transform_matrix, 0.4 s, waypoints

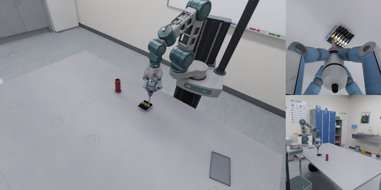R 367 -220 169, 0 0 -100, -36 -93 0, 26, tips 0 -23 155, 24 0 155, 0 22 154, -23 0 154. Base. Camera 1090 -16 785, -70 -24 -67, -39 92 7
matrix: 0.933 -0.361 0.003 0.367 -0.361 -0.933 0.002 -0.220 0.002 -0.003 -1.000 0.169; gripper: 0.026; thumb: 0.000 -0.023 0.155; index: 0.024 0.000 0.155; middle: 0.000 0.022 0.154; ring: -0.023 0.000 0.154
base: 0.000 0.000 0.000

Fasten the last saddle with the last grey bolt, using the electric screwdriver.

matrix: 0.933 -0.360 0.000 0.367 -0.360 -0.933 0.002 -0.220 -0.001 -0.002 -1.000 0.166; gripper: 0.011; thumb: 0.000 -0.004 0.145; index: -0.011 -0.004 0.131; middle: 0.002 -0.007 0.136; ring: 0.011 -0.004 0.131
